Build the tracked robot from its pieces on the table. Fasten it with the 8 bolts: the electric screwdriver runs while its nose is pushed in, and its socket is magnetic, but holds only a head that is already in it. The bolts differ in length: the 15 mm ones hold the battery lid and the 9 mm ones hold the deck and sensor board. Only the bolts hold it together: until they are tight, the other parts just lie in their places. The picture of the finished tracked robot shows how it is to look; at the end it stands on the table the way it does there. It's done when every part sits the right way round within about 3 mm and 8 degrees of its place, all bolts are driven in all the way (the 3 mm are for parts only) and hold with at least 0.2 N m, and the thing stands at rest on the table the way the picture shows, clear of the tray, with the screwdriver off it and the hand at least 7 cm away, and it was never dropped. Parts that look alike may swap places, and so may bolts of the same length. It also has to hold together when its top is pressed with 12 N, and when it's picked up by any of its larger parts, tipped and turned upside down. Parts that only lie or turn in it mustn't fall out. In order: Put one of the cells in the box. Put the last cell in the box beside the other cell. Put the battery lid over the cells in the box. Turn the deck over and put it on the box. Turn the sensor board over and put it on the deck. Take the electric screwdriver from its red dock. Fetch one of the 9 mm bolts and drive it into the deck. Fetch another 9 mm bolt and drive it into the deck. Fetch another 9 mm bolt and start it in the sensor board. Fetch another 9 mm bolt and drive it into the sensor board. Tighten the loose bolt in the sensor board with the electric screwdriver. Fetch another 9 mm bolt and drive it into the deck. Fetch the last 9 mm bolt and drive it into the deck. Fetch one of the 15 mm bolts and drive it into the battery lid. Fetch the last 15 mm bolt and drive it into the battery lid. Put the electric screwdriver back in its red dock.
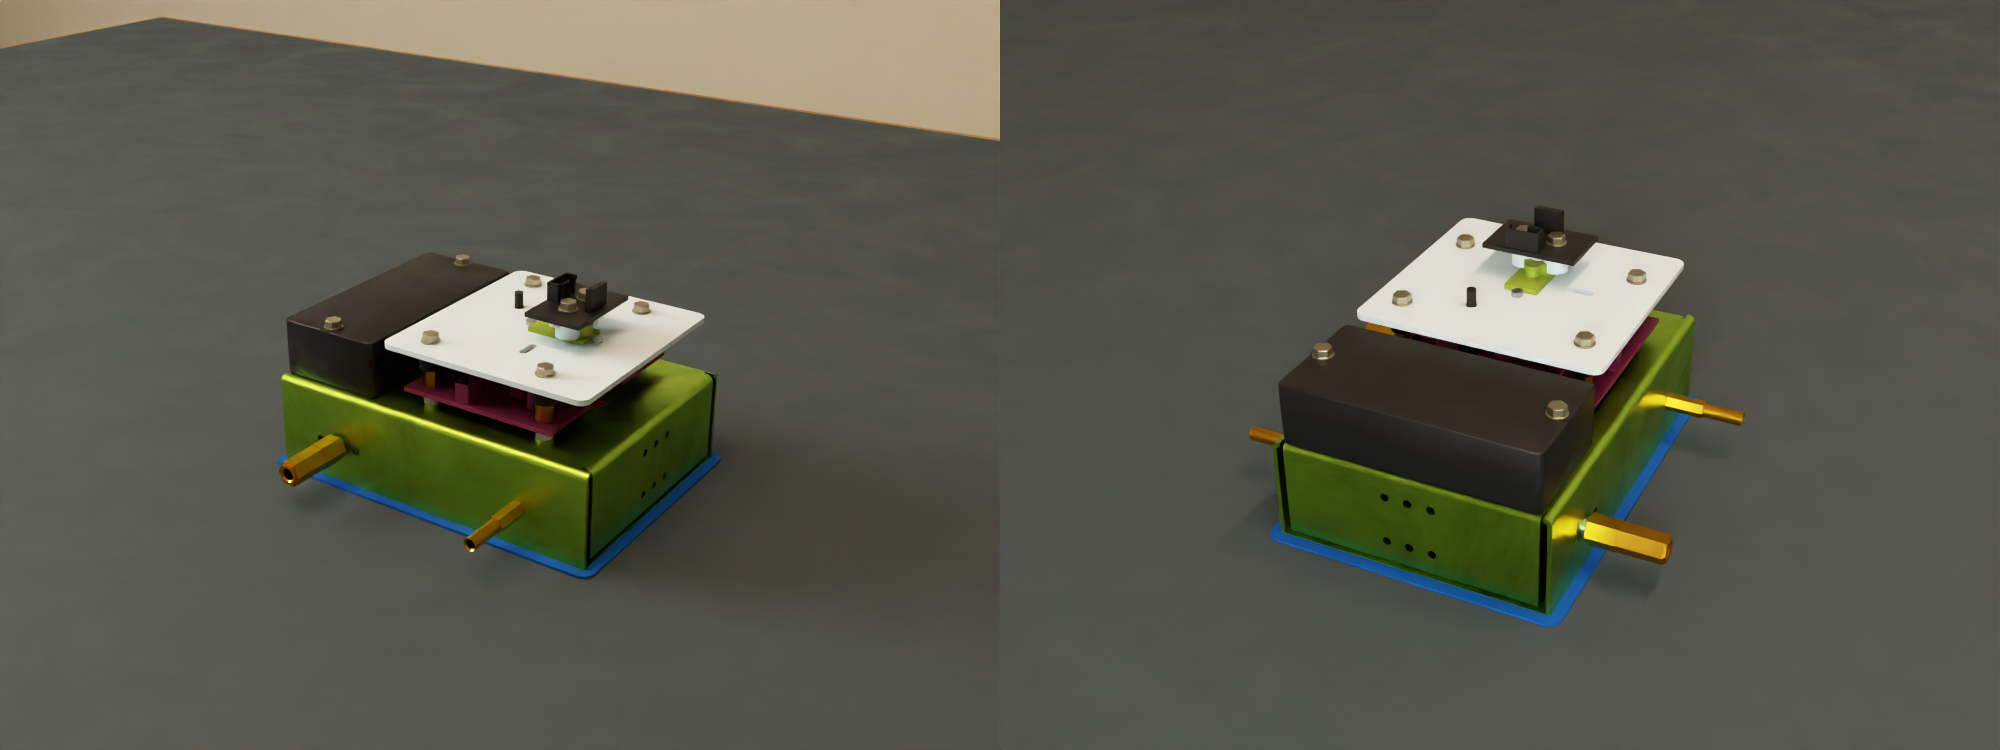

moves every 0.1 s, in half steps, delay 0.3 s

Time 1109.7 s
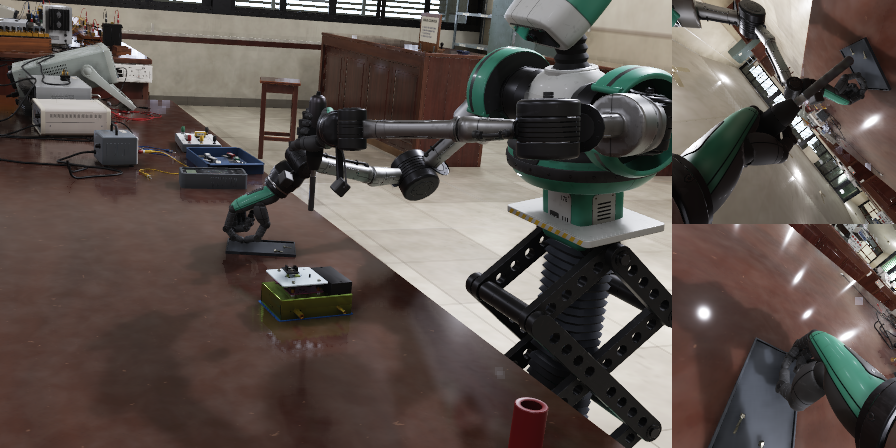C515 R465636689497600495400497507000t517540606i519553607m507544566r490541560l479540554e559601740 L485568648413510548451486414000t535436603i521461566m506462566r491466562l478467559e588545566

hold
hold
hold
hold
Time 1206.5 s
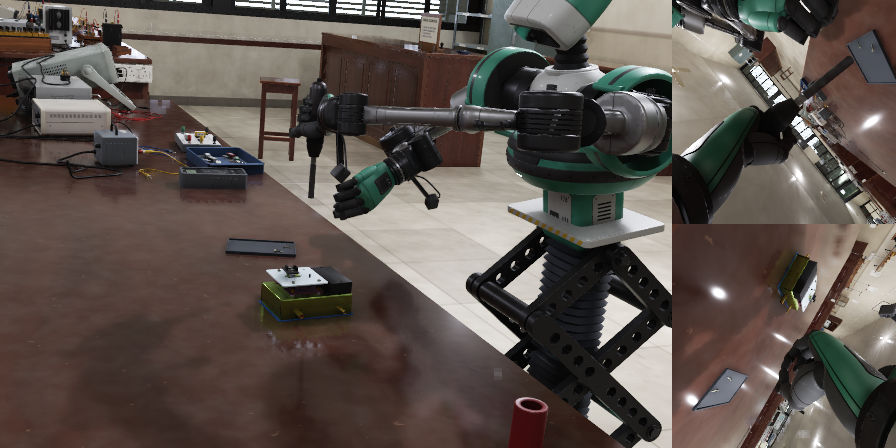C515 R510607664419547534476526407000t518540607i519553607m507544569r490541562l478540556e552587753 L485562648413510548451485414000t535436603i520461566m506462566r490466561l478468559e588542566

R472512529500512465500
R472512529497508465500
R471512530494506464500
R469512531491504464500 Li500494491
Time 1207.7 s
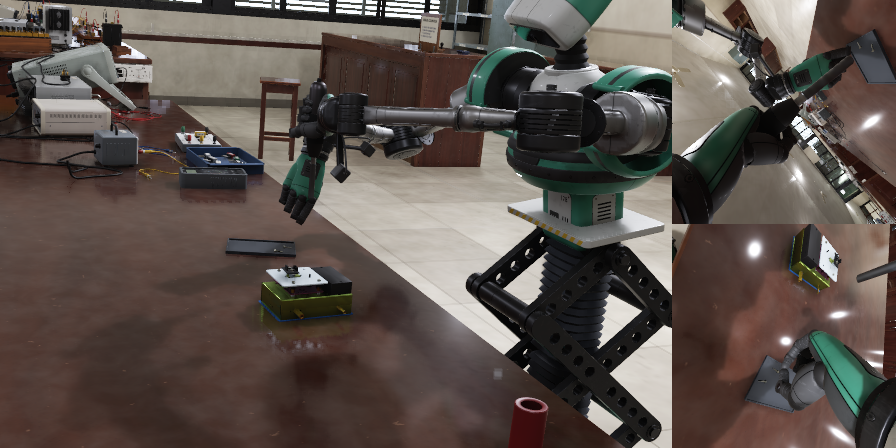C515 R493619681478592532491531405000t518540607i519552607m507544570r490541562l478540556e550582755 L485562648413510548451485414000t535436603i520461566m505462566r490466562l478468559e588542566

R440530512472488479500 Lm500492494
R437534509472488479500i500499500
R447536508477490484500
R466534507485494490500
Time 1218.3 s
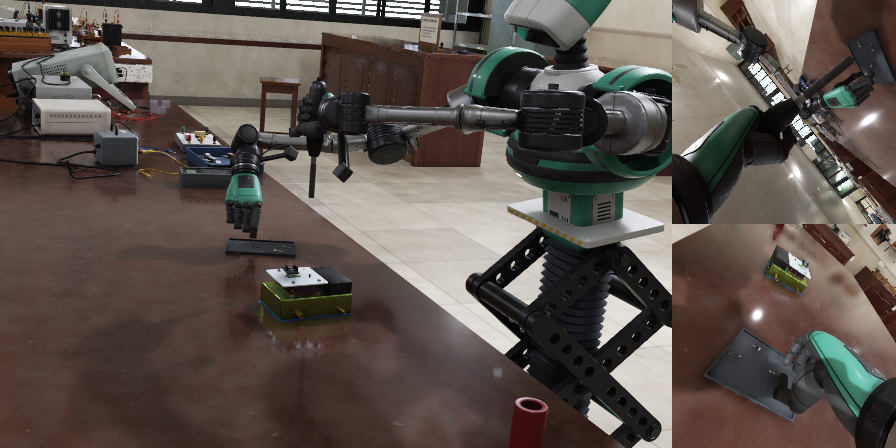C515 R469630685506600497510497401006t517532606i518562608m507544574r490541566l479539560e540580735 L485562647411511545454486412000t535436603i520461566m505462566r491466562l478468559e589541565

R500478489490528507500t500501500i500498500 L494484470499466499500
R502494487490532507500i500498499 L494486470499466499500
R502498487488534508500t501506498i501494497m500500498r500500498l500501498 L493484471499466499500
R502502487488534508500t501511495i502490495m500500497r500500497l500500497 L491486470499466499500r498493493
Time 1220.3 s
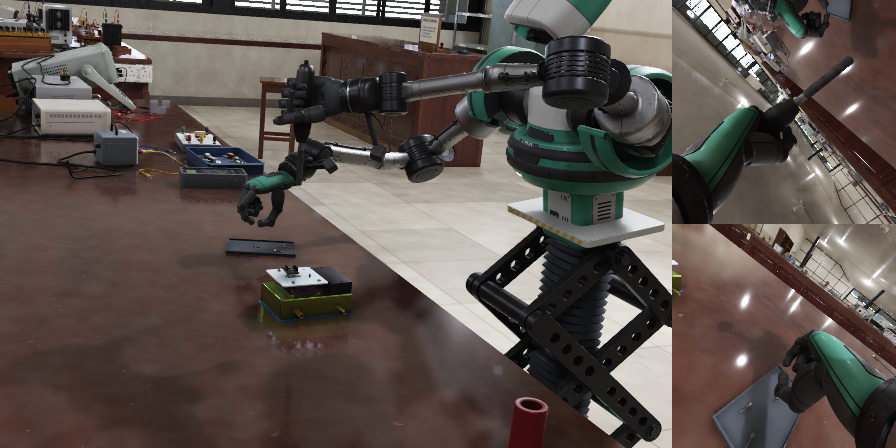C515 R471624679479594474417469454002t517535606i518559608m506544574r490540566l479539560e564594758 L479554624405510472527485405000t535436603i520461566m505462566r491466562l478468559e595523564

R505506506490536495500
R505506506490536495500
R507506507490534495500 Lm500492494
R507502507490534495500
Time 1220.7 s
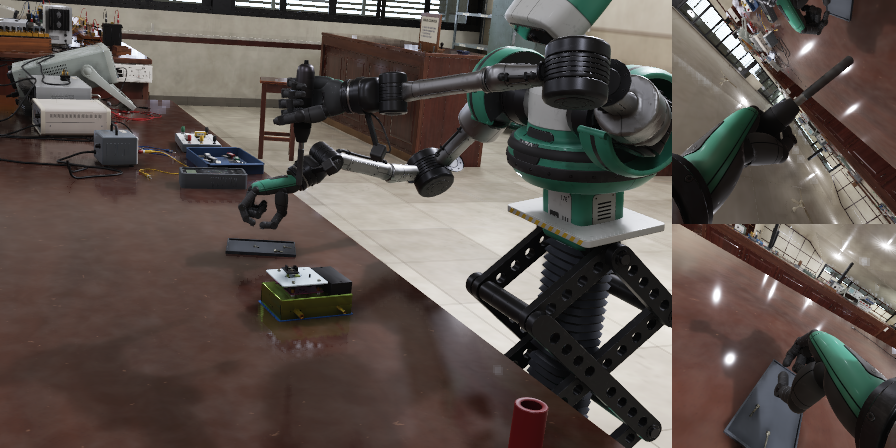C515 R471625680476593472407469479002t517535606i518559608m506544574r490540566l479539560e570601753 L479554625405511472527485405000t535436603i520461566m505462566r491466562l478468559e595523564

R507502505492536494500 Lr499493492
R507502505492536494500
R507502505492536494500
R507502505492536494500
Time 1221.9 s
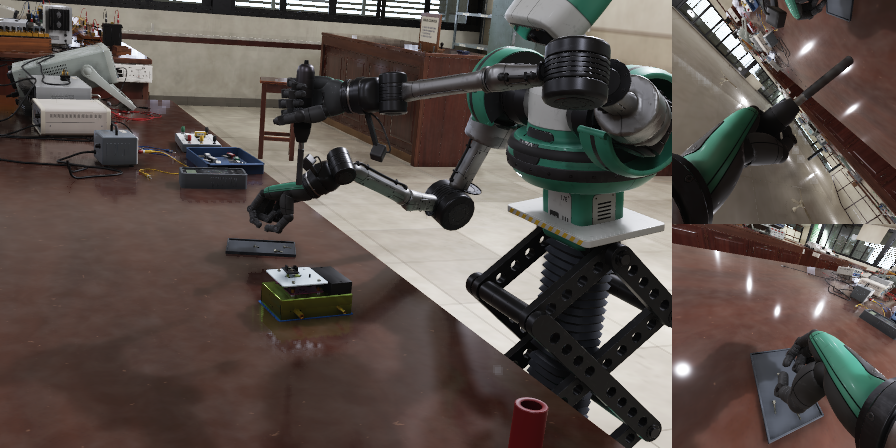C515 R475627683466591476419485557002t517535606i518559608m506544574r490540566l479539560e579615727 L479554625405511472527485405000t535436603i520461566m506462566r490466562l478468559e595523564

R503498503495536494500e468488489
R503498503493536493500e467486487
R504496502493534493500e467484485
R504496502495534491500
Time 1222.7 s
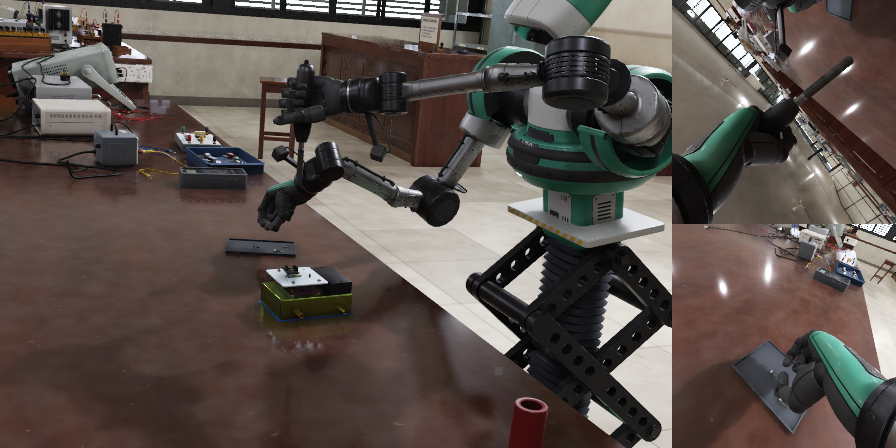C515 R476626685465593486458498591002t517535606i518559608m506544574r490540566l479539560e569611719 L479554625405511472527485405000t535436603i520461566m506462566r490466562l478468559e595523564

R503512500496530493500e484486474
R501522501496520496500
R501528501
R501522501 Lr499492493
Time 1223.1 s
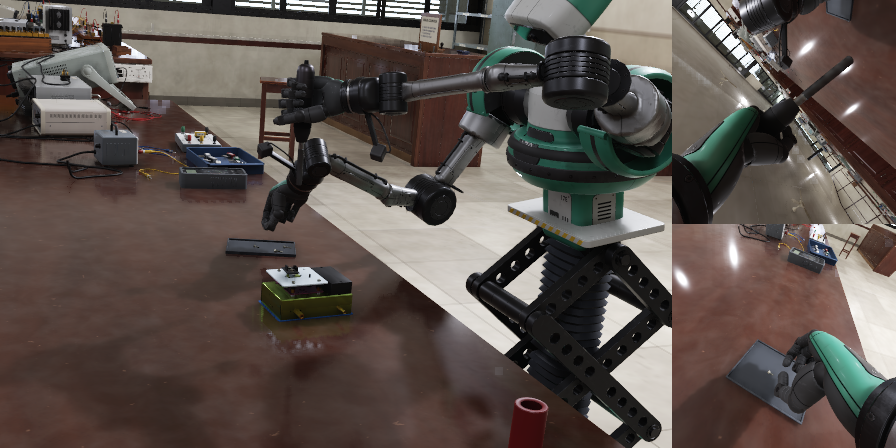C515 R476627685467594490482504598002t517535606i518559608m506544574r490540566l479539560e565608710 L479554625405511472527485405000t535436603i520461566m506462566r491466562l478468559e595523564

Lm499493493
R500500500
hold
hold
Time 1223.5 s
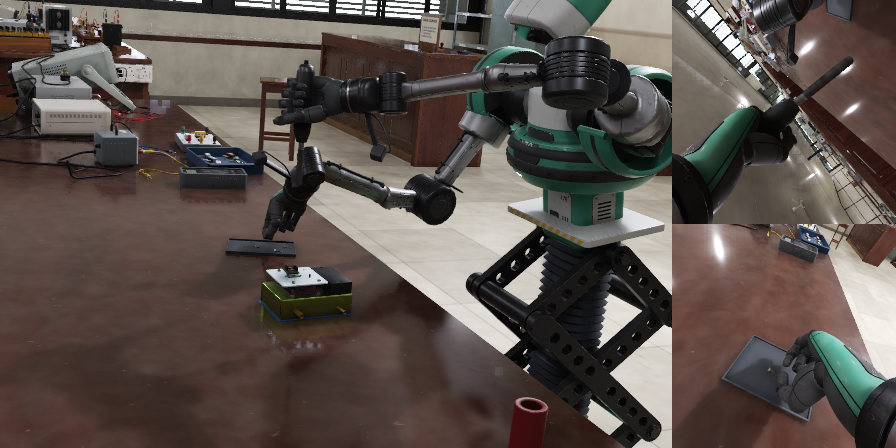C515 R476632686468594491488505599002t517535606i518559608m506544574r490540566l479539560e565608708 L479554625405511472527485405000t535436603i520461566m505462566r491466562l478468559e595523564

hold
hold
Lm500492494
hold
hold
hold
Lr498492493
hold
hold
hold
Li501494491r499492493
hold
hold
hold
hold
Li500494492
hold
hold
hold
Lr500492493
hold
hold
hold
hold
Lr499492493
Ll499491489
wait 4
R497502500500502500500
R494504500
R493506498500502500500 Ll500491489
R493506498500502500500
R492506500500502500500 Lr498492493
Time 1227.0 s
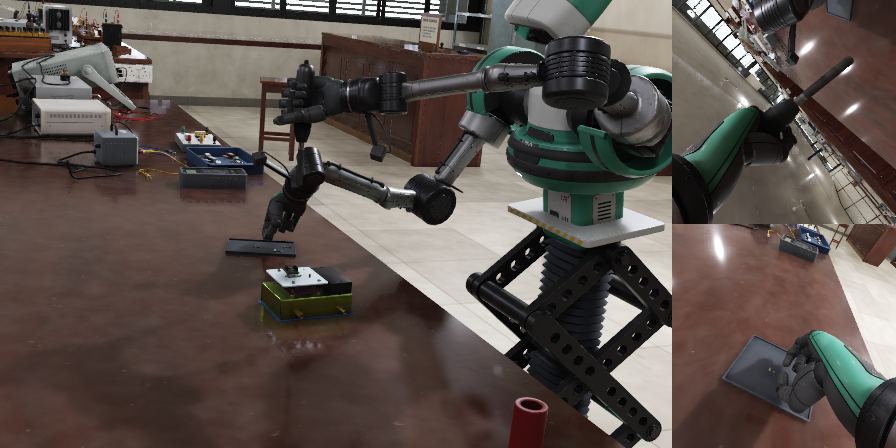C515 R476632686468594491489505599002t517535606i518559608m506544574r490540566l479539560e565607708 L479554625405511472527485405000t535436603i520461566m505462566r491466562l477468559e595523564

R492504500
R493506498500502500500
R496508498
R497508500 Lr499492493
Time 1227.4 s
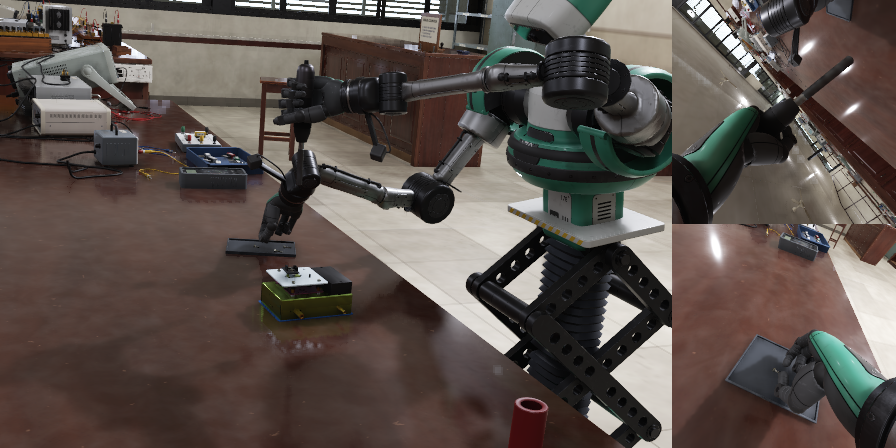C515 R474634685468594492490505599002t517535606i518559608m506544574r490540566l479539560e563606707 L479554625405511472527485405000t535436603i520461566m505462566r490466562l478468559e595523564

R497508500
R499508499
R501510499
R503510500
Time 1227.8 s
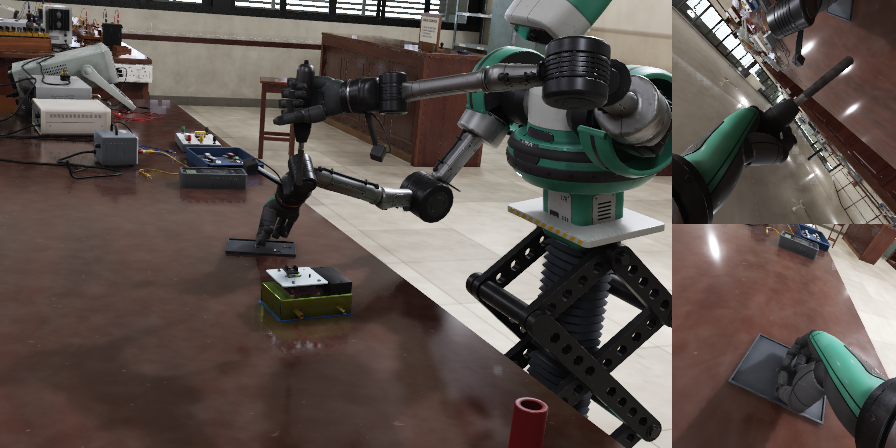C515 R472636685468594492491505599002t517535606i518559608m506544574r490540566l479539560e563606706 L479554625405511472527485405000t535436603i520461566m505462566r490466562l478468559e595523564

R501510501
R500498500
R500498500 Lr500492493
Ri500501501
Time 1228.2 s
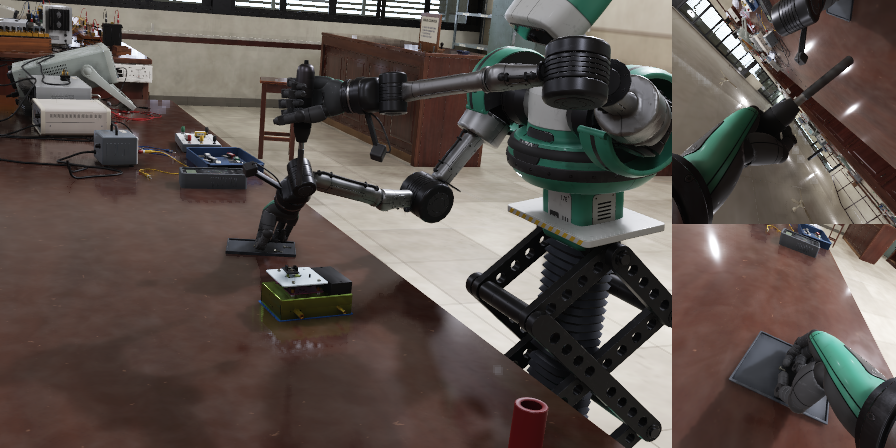C515 R472637685468594492491505599001t517535606i518559607m506544574r490540566l479539560e563606706 L479554625405511472527485405000t535436603i520461566m505462566r490466562l478468559e595523564

hold
hold
hold
Ll500490489
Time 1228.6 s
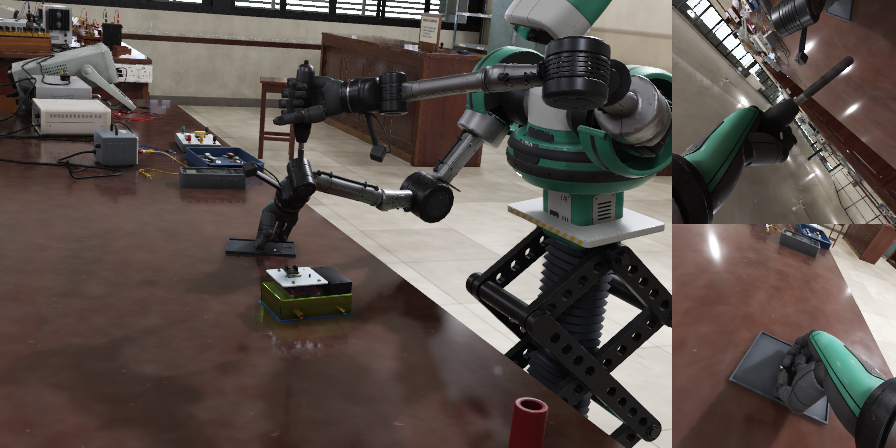C515 R472637685468594492491505599002t517535606i519559608m506544574r490540566l479539560e563606706 L479554625405511472527485405000t535436603i520461566m505462566r491466562l478468559e595523564

Rt500502500i500498501 Lr499492493
R501500501t500502499i500498499m500500499r500500499l500500499 Li500493493
R501502504t500503499i500497499m500500497r500500497l501500497
Rm500500497
Rm500500497r500500497l501500497
Rm500500497r500500497l500500498 Li500494492
R501500499t500501500i500499500m500500497l500501498
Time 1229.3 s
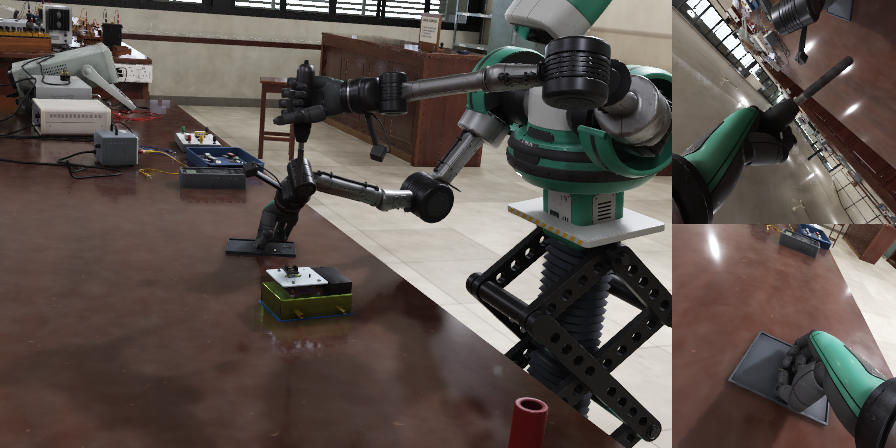C515 R472638685468594492491505599000t517537606i519556607m506544572r490540564l479539558e563606706 L479554625405511472527485405000t535436603i520461566m505462566r491466562l478468559e595523564

Rm500500497r500501498 Ll500491489
R500502500t500501499i500499500r500501498l500501499
Rt500502499i500499500l500501499 Lr498492493
hold
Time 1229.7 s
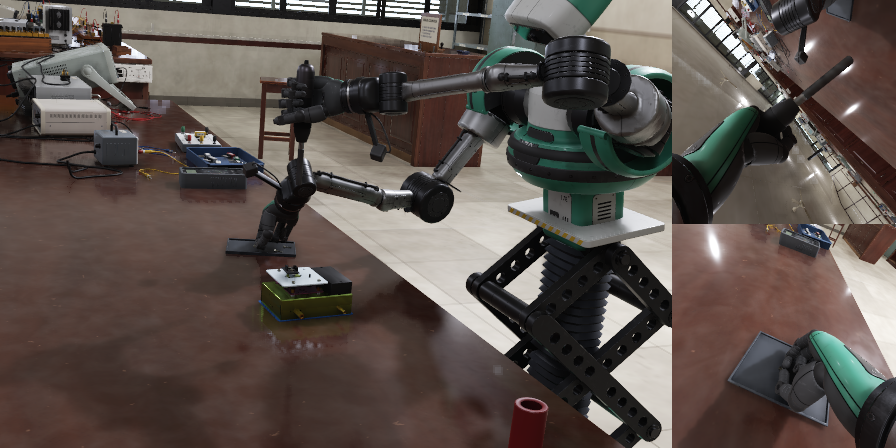C515 R472638685468594492491505599000t517539605i519555606m506544568r490541561l479540555e563606706 L479554625405511472527485405000t535436603i520461566m505462566r491466562l478468559e595523564

Rm500500499
R501502499 Lm500493493
Lr499492493
Ll499491489
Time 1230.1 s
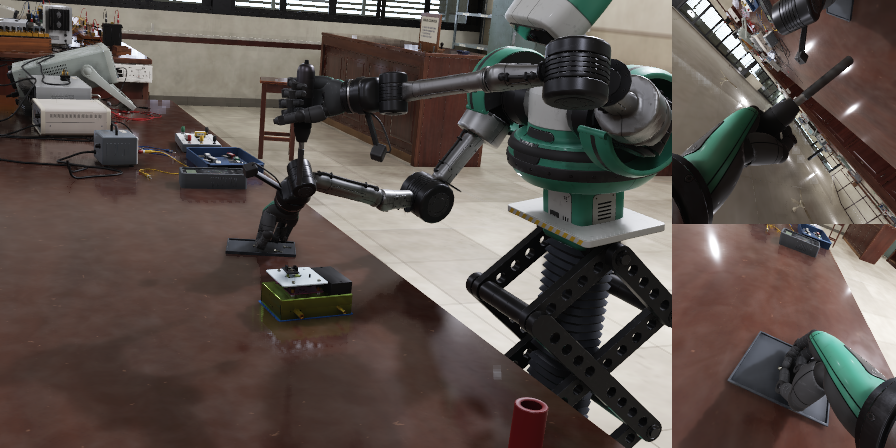C515 R472638685468594492491505599000t518540605i519554606m506544567r490541560l479541554e563606706 L479554625405511472527485405000t535436603i520461566m505462566r490466562l478468559e595523564

hold
hold
hold
Li501494492
R500502500
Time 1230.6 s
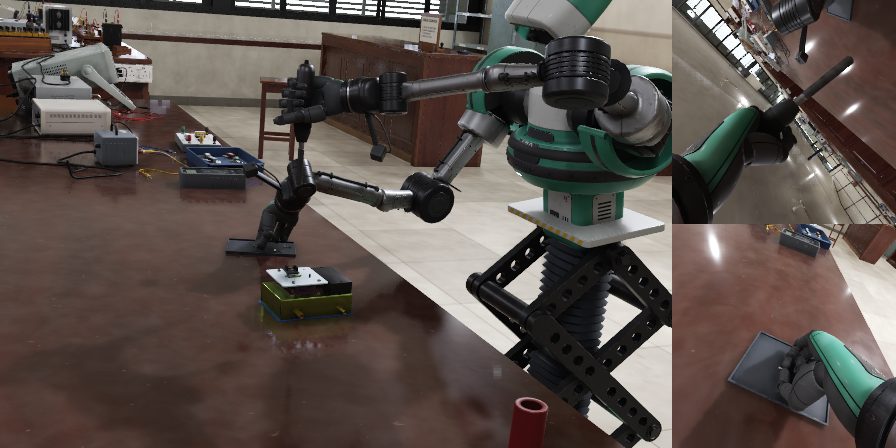C515 R472638685468594492491505599000t518540605i519554606m506544566r490541560l479541554e563606706 L479554625405511472527485405000t535436603i520461566m505462566r490466562l477468559e595523564

Lr500492493
Re526504451
R500500500 Lm500492494l500491489
R504496499e508500488
R501492501
R501486501m500500501e491498511
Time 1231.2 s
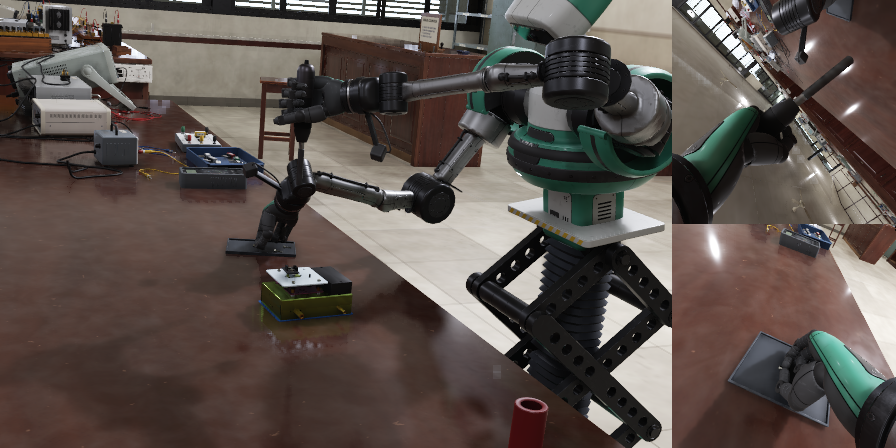C515 R472638685468594491491506599000t518540605i519554606m506544566r490541560l479541554e566607700 L479554625405511472527485405000t535436603i520461566m506462566r491466562l478468559e595523564

R500482500 Li500494492
R500478500 Lr499492493
R500482500
R500490500
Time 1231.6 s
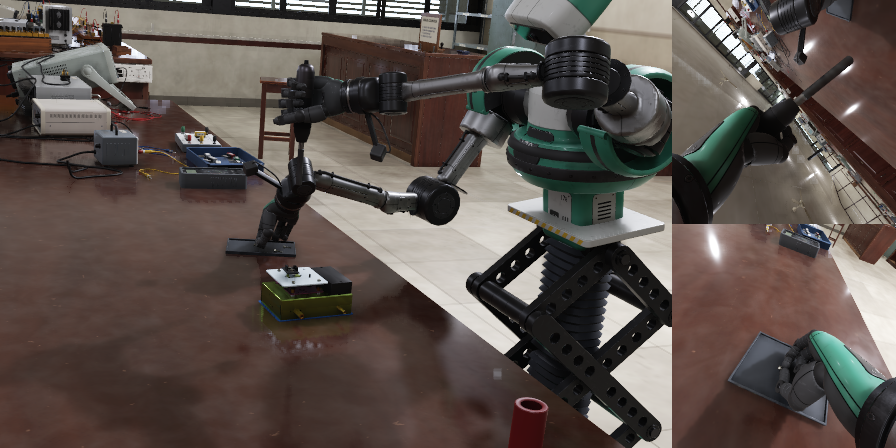C515 R473636685468594492491505599000t517540605i519554606m506544566r490541560l479541554e566607701 L479554625405511472527485405000t535436603i520461566m506462566r491466562l478468559e595523564

hold
hold
hold
Lr498492493
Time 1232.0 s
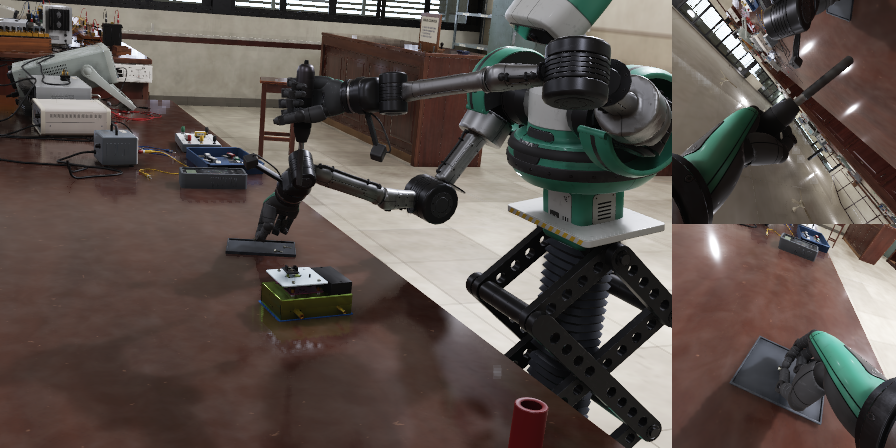C515 R472633685468594492491505599000t518540605i519554606m506544567r490541560l479541554e565606702 L479554625405511472527485405000t535436603i520461566m506462566r491466562l478468559e595523564

R501504499
R500508500
R500510500
R501510501
R503508500
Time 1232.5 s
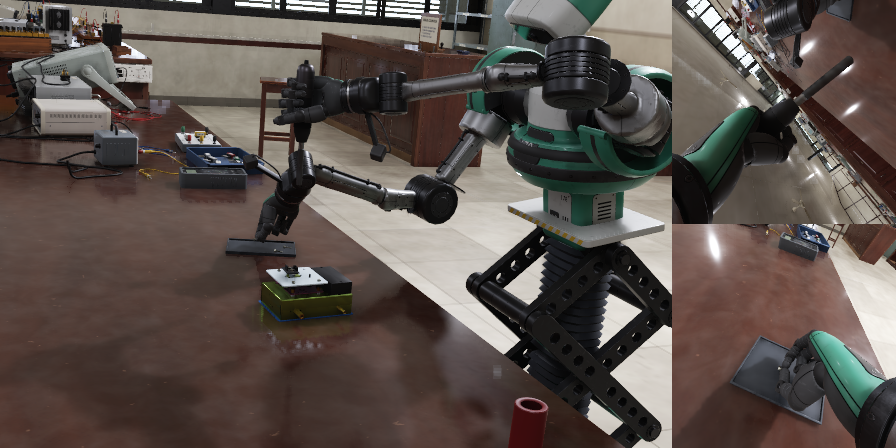C515 R472634685468594492491505599000t518540605i519554606m506544567r490541560l479541554e565606702 L479554625405511472527485405000t535436603i520461566m506462566r490466562l478468559e595523564

R501508499
R501508499 Lr499492493
R500508500
R501506501
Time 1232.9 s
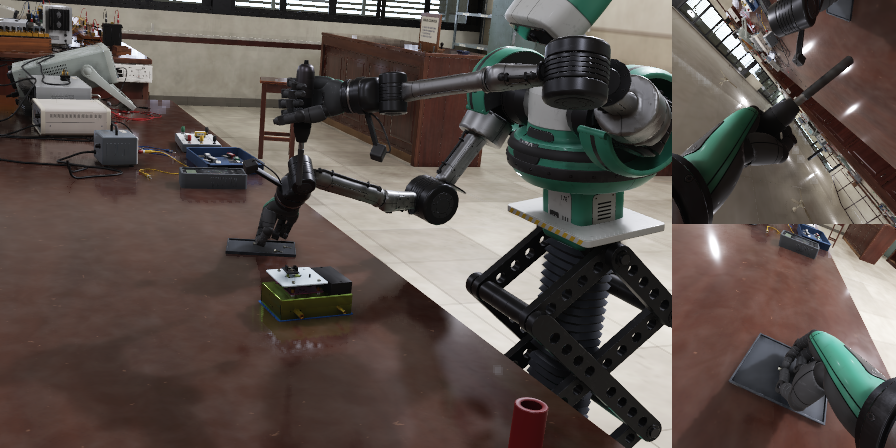C515 R472636685468594492491505599000t518540605i519554606m506544567r490541560l479541554e565606702 L479554625405511472527485405000t535436603i520461566m506462566r490466562l478468559e595523564

R501506501
R500498500
Lr500492493
R500498500
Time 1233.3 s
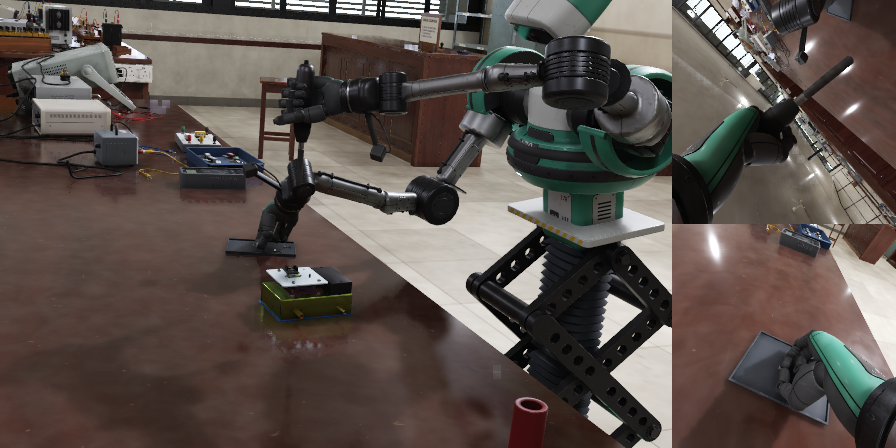C515 R472638685468594492491505599000t518540605i519554606m506544567r490541560l479541554e565607702 L479554625405511472527485405000t535436603i520461566m506462566r490466562l478468559e595523564

hold
hold
Lm499493493
hold
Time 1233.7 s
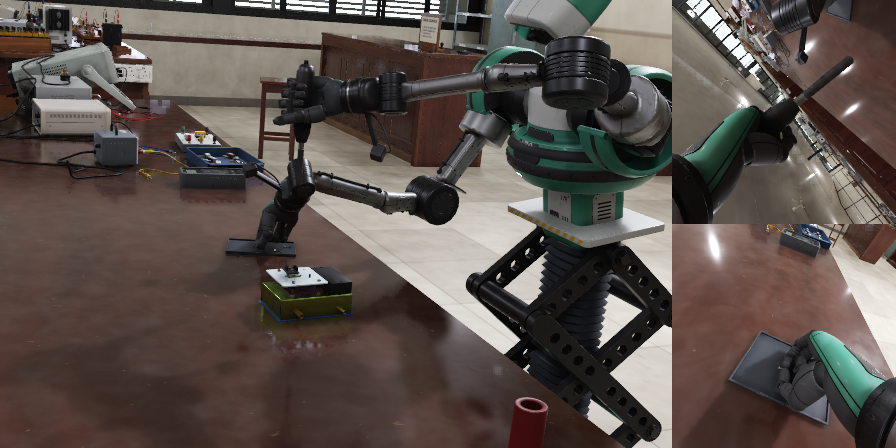C515 R472638685468594492491505599000t518540605i519554606m506544567r490541560l479541554e565607702 L479554625405511472527485405000t535436603i520461566m506462566r491466562l478468559e595523564

Rt500500501m500500501r500500501l500500501
Rt500498501i500502501m500500502r500500502l500500502
Rt500495501i499505501m500498504r500498503 Lr499493492
Rt500494501i499506501m500498504r500498504l501498504
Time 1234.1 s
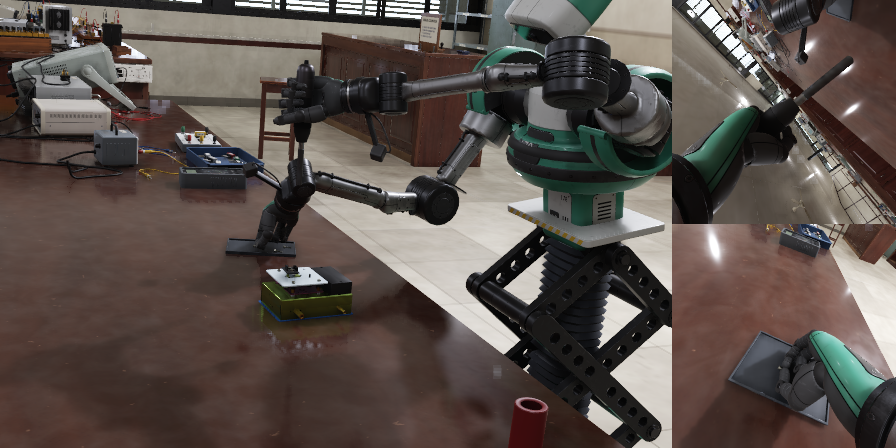C515 R472638685468594492491505599000t518540605i519554606m506544567r490541560l479541554e565607702 L479554625405511472527485405000t535436603i520461566m505462566r491466562l478468559e595523564

Ri499505501m500499504
Ri499504501r500500502l500499503
Rm500501501r500501501 Lm500492494r499492493
Rm500501501r500501501
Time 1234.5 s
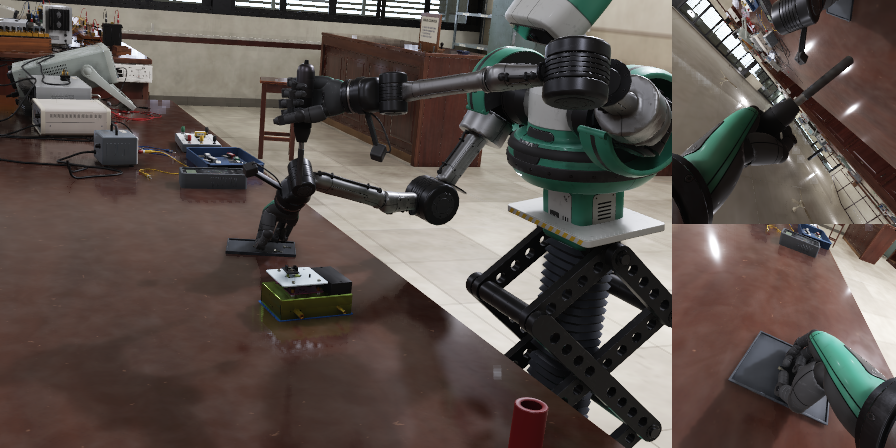C515 R472637685468594492491505599000t517535606i518559607m506542571r490539564l479539557e565607702 L479554625405511472527485405000t535436603i520461566m505462566r491466561l478468559e595523564

Ri500502501r500501501
Rm500501501
Ri499502502
Ri499501502
R503494500
R507486502i500500501
R510480502i500499499
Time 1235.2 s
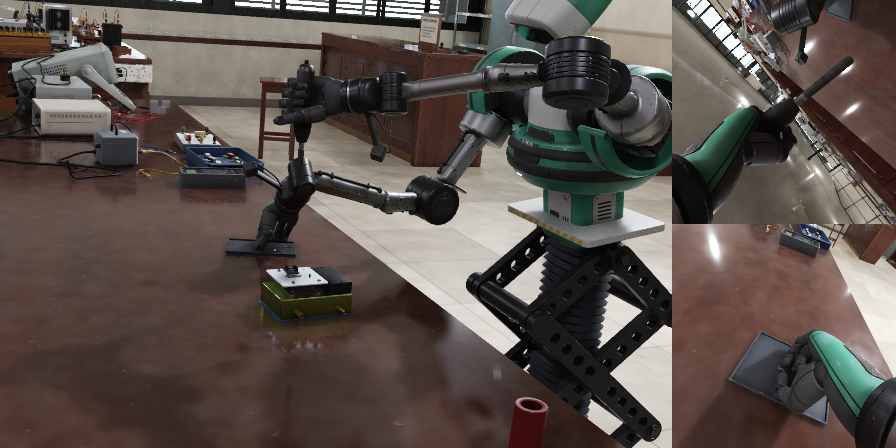C515 R472637685468594492491505599003t518534606i518561608m507543574r490540566l479539559e565606702 L479554625405511472527485405000t535436603i520461566m505462566r491466562l478468559e595523564

R514480501t500501500i500498499
R516482499t500502499i501496498
R514484501t500505498i501494497m500500498r500500498l500500498 Lr498492493
R508490500t501507496i502492496m500500497r500500497l501500497
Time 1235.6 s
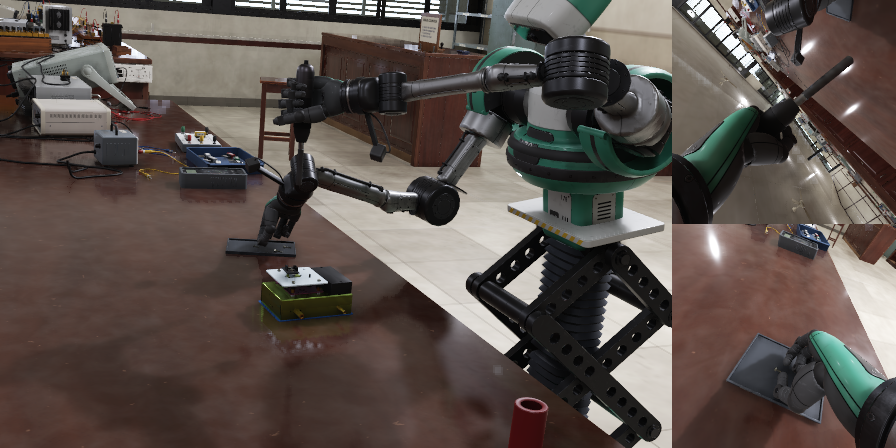C515 R474634685468594492491505599003t518534606i518561608m507543574r490540566l479539559e566607702 L479554625405511472527485405000t535436603i520461566m505462566r491466562l478468559e595523564

Rt500499501i500502501m500500501r500500501l500500501
R501498499l500500502
Rl500500502 Lr499492493
hold
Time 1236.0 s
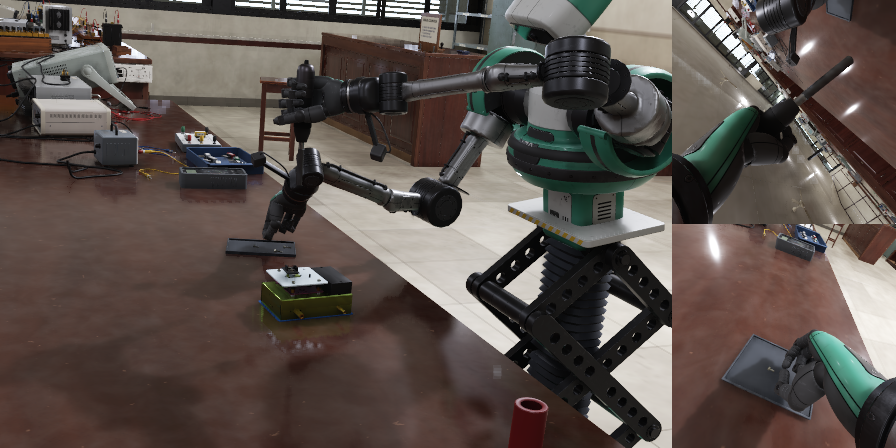C515 R476632685468594492491505599000t518539604i520554605m507543572r490540564l479539557e567608702 L479554625405511472527485405000t535436603i520461566m505462566r490466562l478468559e595523564

Ll500491488
hold
hold
hold
Lr500492493
hold
hold
hold
hold
hold
Lr499492493
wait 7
Lr498492493
Li501494491
hold
hold
hold
Lm500492493r499492493
Li500494492l500491489
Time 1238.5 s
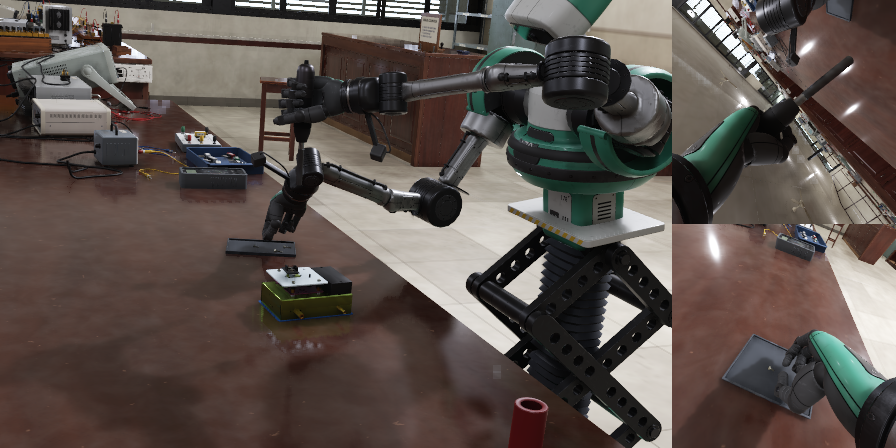C515 R476632685468594492491505599002t518535606i519559608m507543574r490540566l479539560e567608702 L479554625405511472527485405000t535436603i521461566m505462566r490466562l478468559e595523564

hold
hold
Lm500492494
hold
hold
hold
Lr500492493
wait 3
R499500501
R496502501500502500500 Lr499492493
R492504500
R492504500
R492504500
R492506500
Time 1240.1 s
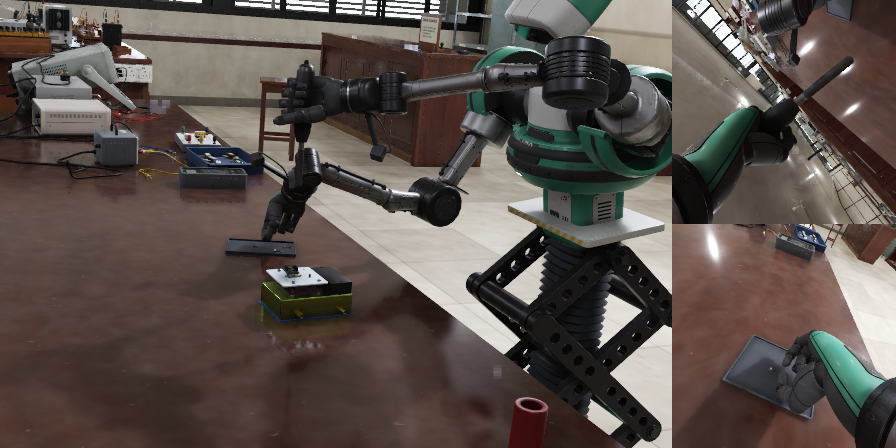C515 R475632685468594492492505600002t518535606i519559608m507543574r490540566l479539560e567607702 L479554625405511472527485405000t535436603i520461566m506462566r491466562l478468559e595523564

R493506498
R494506500
R496508501 Lr498492493
R497510500
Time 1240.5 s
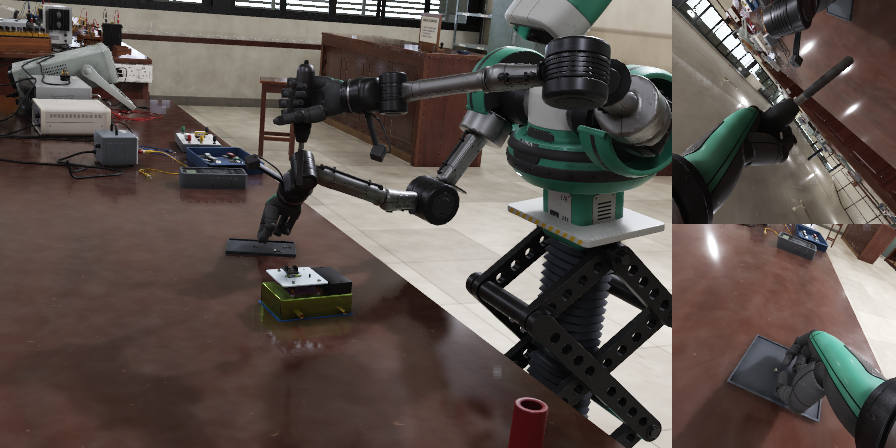C515 R473634685468594492492505600002t518535606i519559608m507543574r490540566l479539560e565606701 L479554625405511472527485405000t535436603i520461566m506462566r491466562l478468559e595523564

R499510501
R500510500
R501510501499502501500
R501510501 Lr499492493
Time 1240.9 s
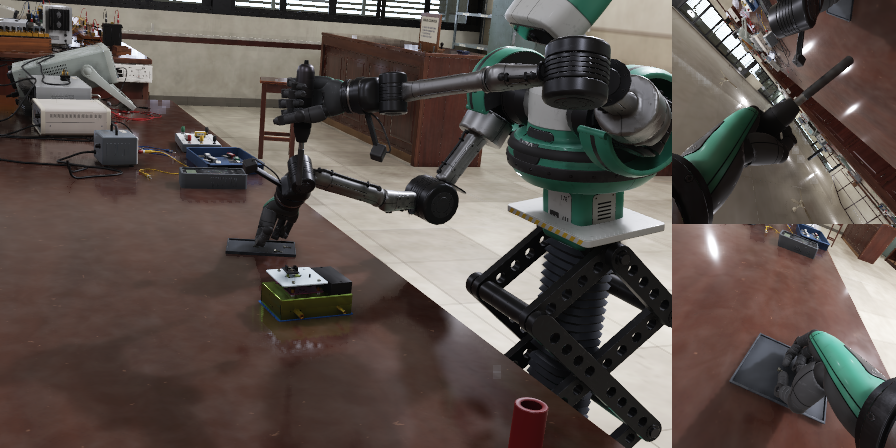C515 R472636685468594492492505600002t518535606i519559608m507543574r490540566l479539560e565606701 L479554625405511472527485405000t535436603i520461566m506462566r490466562l478468559e595523564

R500498500500500500500
Ri499500501
Ri499500501
hold
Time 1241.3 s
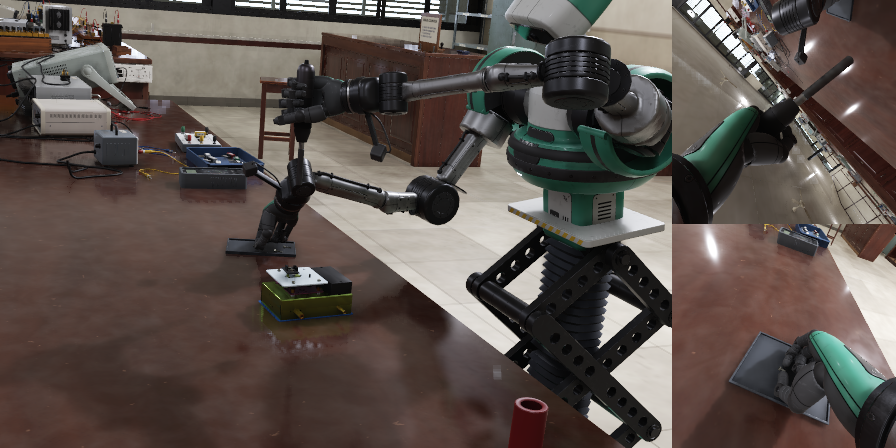C515 R472637685467594492492506600001t518535606i519559607m507543574r490540566l479539560e565606701 L479554625405511472527485405000t535436603i520461566m506462566r490466562l478468559e595523564

Lm499492494
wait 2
Rt500502500i500498500
R501500501t500502499i500498499m500500499r500500499
R501502501t500503498i501497498m500500497r500500497l500500498 Li500493493r500492493
Rt500502499l500500497
Ri500498499m500500497r500500497
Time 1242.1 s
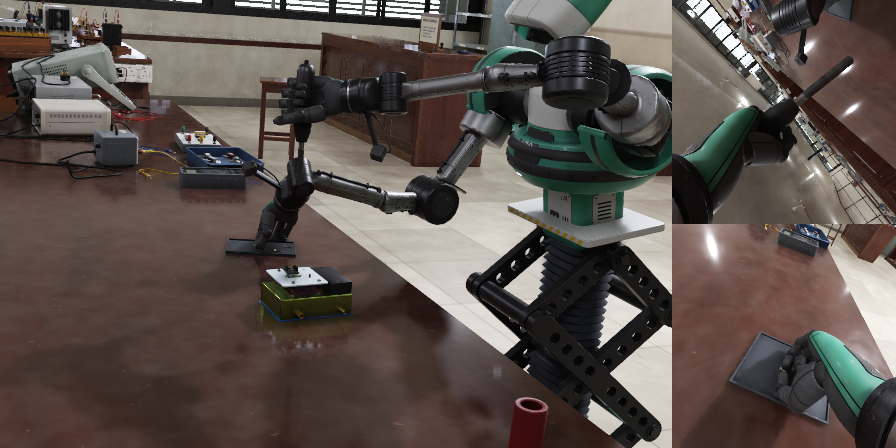C515 R472637685467594492492506600001t518535606i518559608m507543574r490540566l479539560e565606701 L479554625405511472527485405000t535436603i520461566m505462566r490466562l478468559e595523564

Ri500499500m500500497r500500497l501500497
R500500500m500500497 Li500494492
Rt500501500i500499501m500500497r500501498l500501498
Ri500499500m500501498r499501498 Lm500493493r499492493
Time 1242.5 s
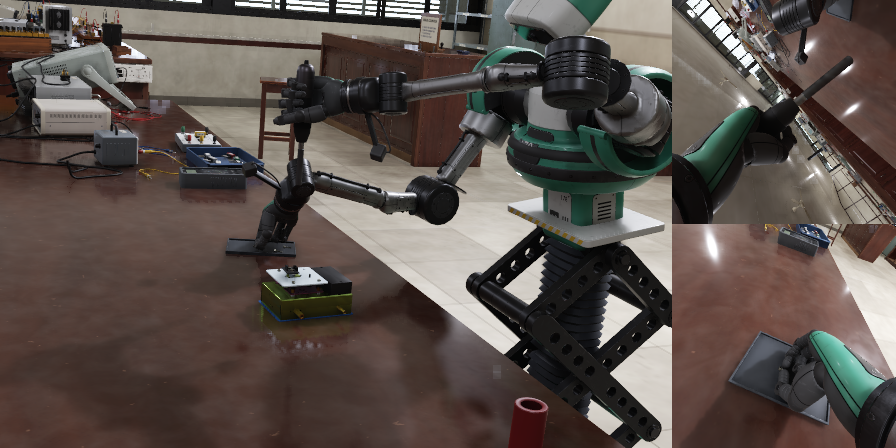C515 R472638685468594492492506600000t518538605i519555606m507543570r490540562l479539556e565606701 L479554625405511472527485405000t535436603i520461566m505462566r491466562l478468559e595523564

Rl500501499
R500502500t500502500i500499500
hold
hold
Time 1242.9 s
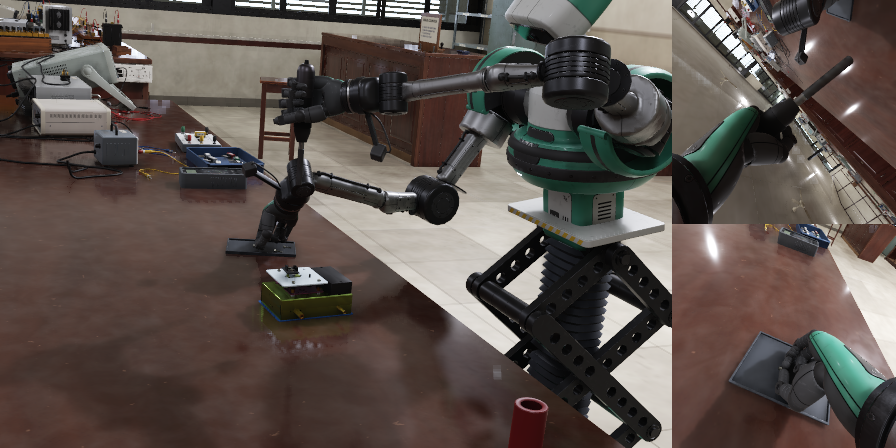C515 R472638685467594492492506600000t518539605i519554606m507544567r490541560l479540554e565606701 L479554625405511472527485405000t535436603i520461566m505462566r491466562l478468559e595523564

Ri500499500
hold
Lr498492493
Rm500500499
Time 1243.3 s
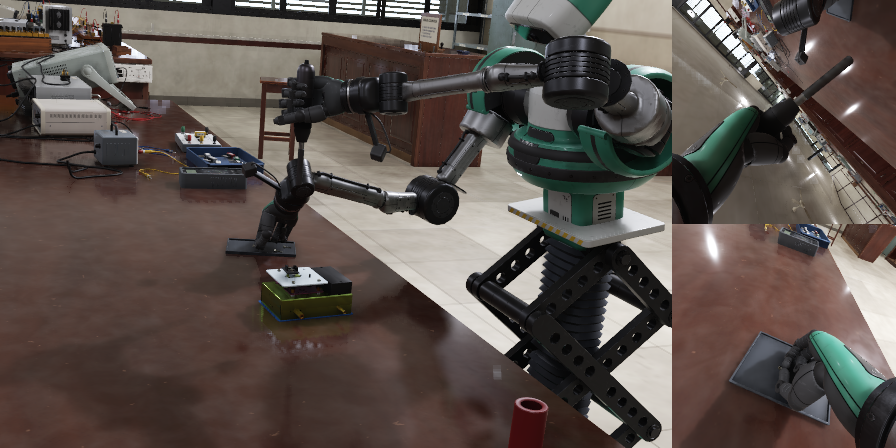C515 R472638685467594492492506600000t518540605i519554606m507544567r490541560l479540554e565606701 L479554625405511472527485405000t535436603i520461566m505462566r491466562l478468559e595523564

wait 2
Lm500492494
Rt500501499
Li501494492r499492493
hold
R503502500e524498456
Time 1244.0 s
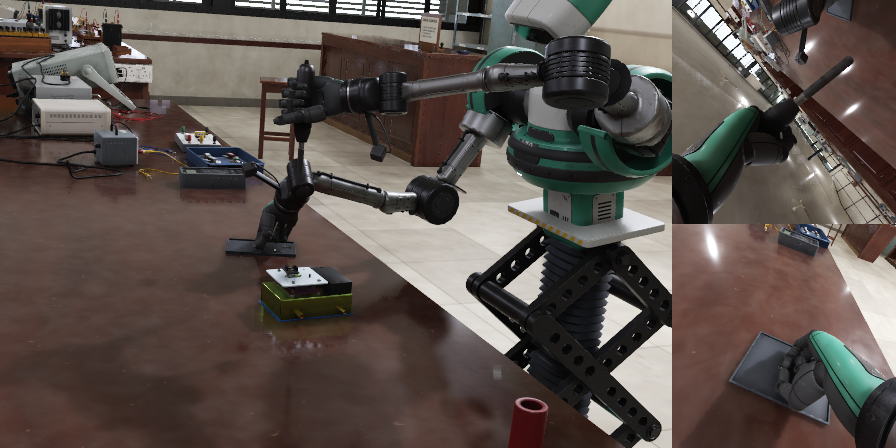C515 R472638685467594492492506600000t518540605i519554606m507544566r490541560l479540554e565606701 L479554625405511472527485405000t535436603i520461566m505462566r490466562l478468559e595523564

R501500499t500501500 Ll499491489
R503496497m500500501e505500487
R499490501
R497484503i500499500e491500514
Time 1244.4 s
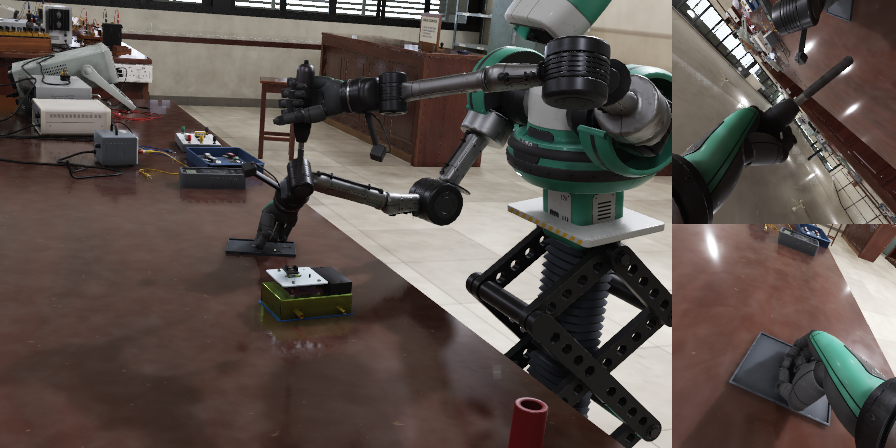C515 R472638685468594492492506600000t518540605i519553606m507544566r490541560l479540554e567606698 L479554625405511472527485405000t535436603i520461566m506462566r490466562l478468559e595523564

R499480501 Li500494492r500492493
R503478500e491498514
R504484499
R501492501 Ll500491489
